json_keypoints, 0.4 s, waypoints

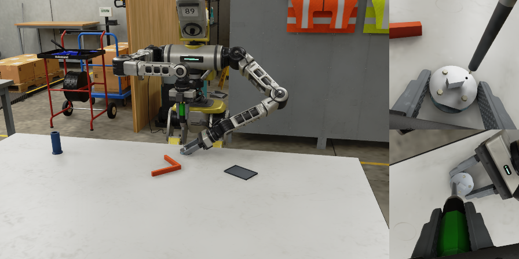R 373 17 173, 0 0 -100, 9 100 0, 27. L 385 35 16, 22 -83 -51, -97 -26 -1, 58. Base. Camera 2005 431 697, -92 -20 -33, -21 98 -1
{"right": {"points": [373.1, 16.7, 292.6, 371.1, -6.8, 172.6, 375.6, 40.0, 172.6]}, "left": {"points": [358.1, 135.3, 76.4, 347.4, 25.3, 15.4, 422.8, 45.3, 16.0]}, "base": [0.0, 0.0, 0.000]}

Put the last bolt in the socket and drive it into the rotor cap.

{"right": {"points": [373.0, 16.8, 288.6, 372.4, 6.6, 168.6, 374.3, 26.7, 168.6]}, "left": {"points": [358.1, 135.4, 76.5, 345.9, 25.1, 15.5, 424.2, 45.8, 16.1]}, "base": [0.1, 0.0, 0.000]}
